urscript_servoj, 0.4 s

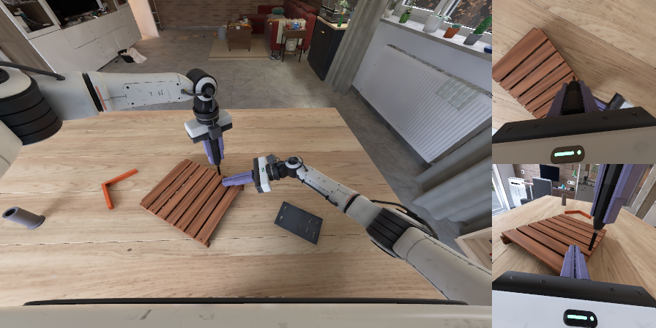R joints 42 17 -59 59 -59 55 -94, 498 75 51, -2 94 -33, 100 2 0, 2. L joints 95 19 -106 72 -81 78 86, 544 107 139, 0 0 -100, 57 -82 0, 29. Torso joints 373. Base. Head 0 50. Camera 145 -1 578, 64 0 -77, 0 -100 0
servoj([0.7292, 0.3040, -1.0261, 1.0264, -1.0335, 0.9616, -1.6343]) # right
rq_move(251) # right
servoj([1.6531, 0.3348, -1.8460, 1.2640, -1.4210, 1.3609, 1.5093]) # left
rq_move(197) # left
set_torso([0.373])
set_base([0.000, 0.000, 0.0000])
set_head([-0.0010, 0.8731])

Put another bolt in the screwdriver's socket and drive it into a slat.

servoj([0.7314, 0.2986, -1.0339, 1.0146, -1.0427, 0.9583, -1.6303]) # right
rq_move(255) # right
servoj([1.6433, 0.3352, -1.8497, 1.2592, -1.4245, 1.3519, 1.5032]) # left
rq_move(255) # left
